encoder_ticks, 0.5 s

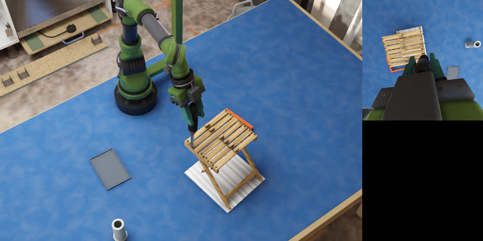R joints 19 1 12 84 -20 87 -41, 421 -28 376, 38 5 -93, 15 -99 1, 34. Camera 1139 -574 1605, -48 33 -81, 57 82 0
2260,2063,2187,3004,1818,3039,1581,34

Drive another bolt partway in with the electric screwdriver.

2263,2104,2183,2967,1811,3083,1559,0
